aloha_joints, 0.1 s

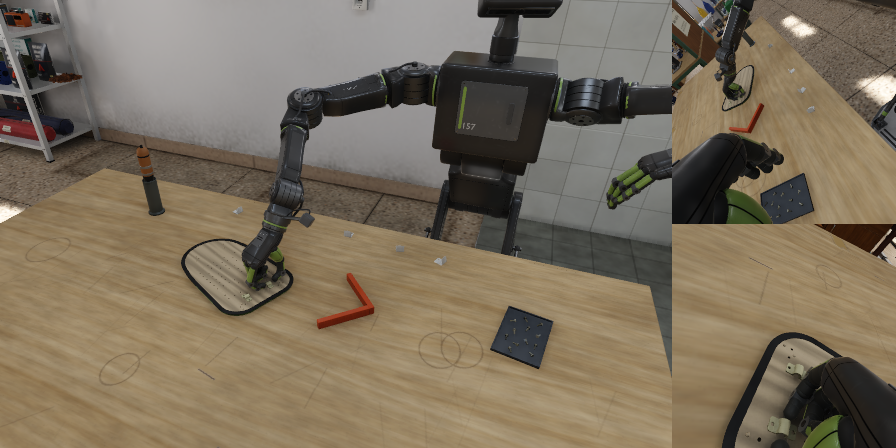R joints 80 54 -105 72 -118 41 -114, 602 -400 5, 0 15 -99, 89 -45 -6, 9, tips 18 30 106, 18 64 108, 7 44 74, -10 40 66, -21 39 59. L joints 135 70 -125 93 -41 85 110, 402 333 282, 0 0 -100, -1 100 0, 96, tips 15 12 123, 21 -106 124, 4 -106 125, -13 -107 122, -28 -104 102. Torso joints 361. Base. Camera 1340 74 728, -78 -32 -54, -38 93 0
[2.351, 1.230, -2.180, 1.619, -0.716, 1.476, 1.913, 1.00, 0.015, 0.012, 0.123, 0.021, -0.106, 0.124, 0.004, -0.106, 0.125, -0.013, -0.107, 0.122, -0.028, -0.104, 0.102, 1.398, 0.937, -1.826, 1.261, -2.055, 0.721, -1.992, 0.10, 0.018, 0.030, 0.106, 0.018, 0.064, 0.108, 0.007, 0.044, 0.074, -0.010, 0.040, 0.066, -0.021, 0.039, 0.059, 0.361, 0.000, 0.000, 0.000]

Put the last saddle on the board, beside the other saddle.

[2.351, 1.230, -2.180, 1.619, -0.716, 1.476, 1.914, 1.00, 0.015, 0.012, 0.123, 0.021, -0.106, 0.124, 0.004, -0.106, 0.125, -0.013, -0.107, 0.122, -0.028, -0.104, 0.102, 1.398, 0.937, -1.827, 1.261, -2.055, 0.721, -1.992, 0.09, 0.018, 0.030, 0.106, 0.018, 0.064, 0.107, 0.007, 0.044, 0.074, -0.010, 0.041, 0.066, -0.021, 0.039, 0.059, 0.361, 0.000, 0.000, 0.000]
